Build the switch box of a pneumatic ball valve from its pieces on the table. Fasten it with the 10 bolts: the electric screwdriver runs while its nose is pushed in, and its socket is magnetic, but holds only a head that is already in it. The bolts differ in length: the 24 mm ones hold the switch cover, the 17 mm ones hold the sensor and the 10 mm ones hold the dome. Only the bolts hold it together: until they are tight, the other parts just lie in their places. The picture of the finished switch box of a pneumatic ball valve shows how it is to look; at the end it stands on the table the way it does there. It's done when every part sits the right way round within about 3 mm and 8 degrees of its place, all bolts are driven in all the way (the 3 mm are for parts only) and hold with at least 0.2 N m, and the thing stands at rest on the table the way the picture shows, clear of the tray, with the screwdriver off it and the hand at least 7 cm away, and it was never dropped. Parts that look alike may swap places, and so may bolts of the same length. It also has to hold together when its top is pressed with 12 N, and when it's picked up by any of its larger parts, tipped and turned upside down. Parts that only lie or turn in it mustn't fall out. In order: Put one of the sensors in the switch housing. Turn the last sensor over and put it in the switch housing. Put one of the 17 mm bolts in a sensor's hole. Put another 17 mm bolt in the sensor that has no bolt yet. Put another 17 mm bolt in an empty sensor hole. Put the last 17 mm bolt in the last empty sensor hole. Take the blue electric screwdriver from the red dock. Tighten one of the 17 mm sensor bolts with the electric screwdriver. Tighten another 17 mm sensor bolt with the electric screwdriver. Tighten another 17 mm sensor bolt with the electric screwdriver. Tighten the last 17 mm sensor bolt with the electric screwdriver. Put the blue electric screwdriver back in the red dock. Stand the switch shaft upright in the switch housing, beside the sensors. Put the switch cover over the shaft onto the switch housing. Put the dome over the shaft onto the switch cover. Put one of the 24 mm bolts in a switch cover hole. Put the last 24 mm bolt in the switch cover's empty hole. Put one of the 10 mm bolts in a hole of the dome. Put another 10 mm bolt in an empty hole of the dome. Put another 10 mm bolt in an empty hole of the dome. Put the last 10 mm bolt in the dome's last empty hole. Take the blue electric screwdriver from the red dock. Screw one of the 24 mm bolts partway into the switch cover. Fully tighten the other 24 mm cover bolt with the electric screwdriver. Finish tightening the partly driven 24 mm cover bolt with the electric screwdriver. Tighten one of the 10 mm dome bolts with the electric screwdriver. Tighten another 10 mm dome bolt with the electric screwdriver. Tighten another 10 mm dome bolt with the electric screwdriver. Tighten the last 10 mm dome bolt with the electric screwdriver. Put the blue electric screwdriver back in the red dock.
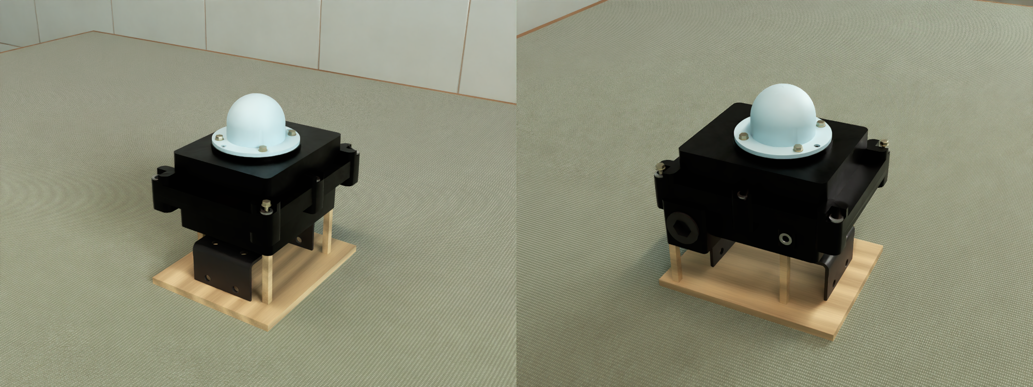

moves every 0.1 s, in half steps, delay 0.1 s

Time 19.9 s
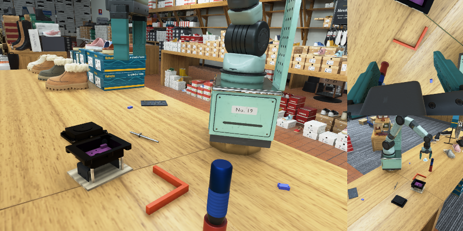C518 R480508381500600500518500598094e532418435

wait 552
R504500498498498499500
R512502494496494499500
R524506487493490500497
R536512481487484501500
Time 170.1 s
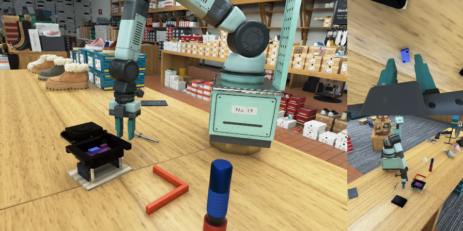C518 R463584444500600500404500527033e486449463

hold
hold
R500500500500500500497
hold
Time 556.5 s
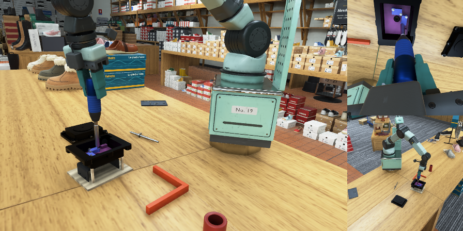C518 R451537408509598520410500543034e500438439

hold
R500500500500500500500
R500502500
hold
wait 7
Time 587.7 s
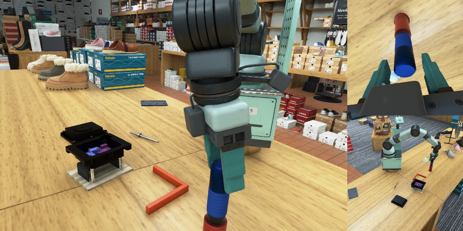C518 R524547333520598505477499597056e530448398

R476450517500506500500
R458462531500510500500
R443474545500514503500
R434486559500516503503
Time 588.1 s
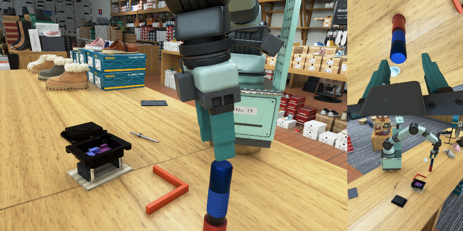C518 R520537336520598504480500598056e529441404

R427494568499518504500
R426500573499518504500
R427504576499518504495
R432510579500518503494
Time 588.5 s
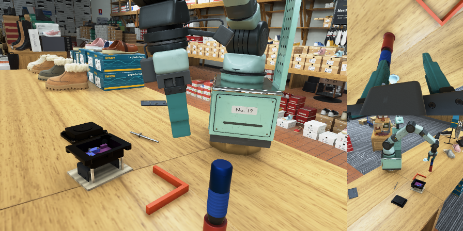C518 R504535351518598501494500600059e525435413

R435512584502516504500
R440514585502516504500
R440516588501516506500
R446518589499516504500
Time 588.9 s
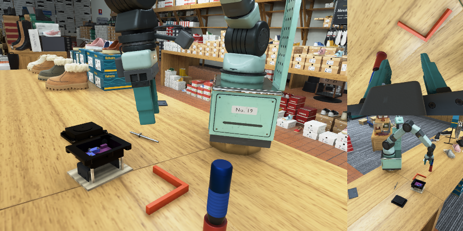C518 R490537368515599500507499600053e520431422

R452518591500516503500
R456522594502516504497
R462526591502514504500
R467530594502514504500
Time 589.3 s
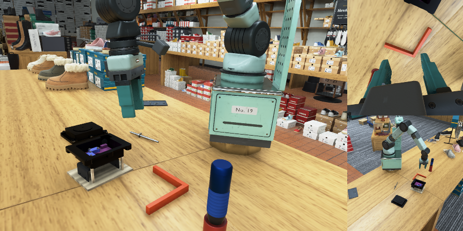C518 R479541387512599498519500598053e516429430

R470530597502512504500
R476532596501512506500
R480536601501512506500
R487540598502512504500
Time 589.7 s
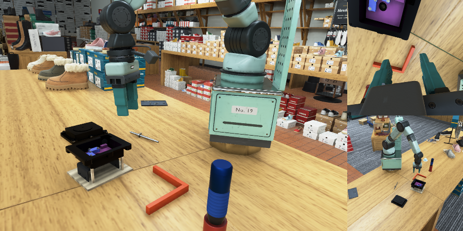C518 R472548408509600498528500596050e512428438

R490542596502512504503
R497546594502512504497
R501548592502510504500
R507550593502510504493
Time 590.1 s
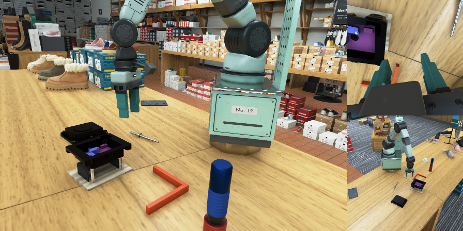C518 R470557428506600498536500593053e507429445

R512552590502508504500
R518556589502508504500
R521558584502508504500
R520556576502508504500
